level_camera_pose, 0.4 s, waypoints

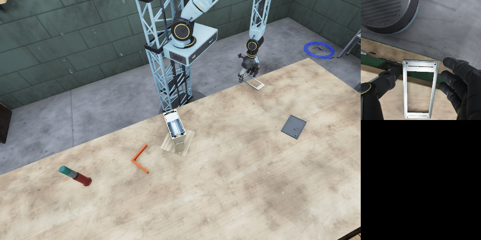R 406 953 1024, 2 100 1, 80 -2 60, 87, tips 0 -56 176, 30 54 178, 0 54 178, -30 54 178. Base. Camera 970, -8 82 56, 100 10 0
R602738506502600501580498560087t500500500i500500500m500500500r500500500 B500500500

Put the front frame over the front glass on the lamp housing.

R601739506502600501580498560088i500499500
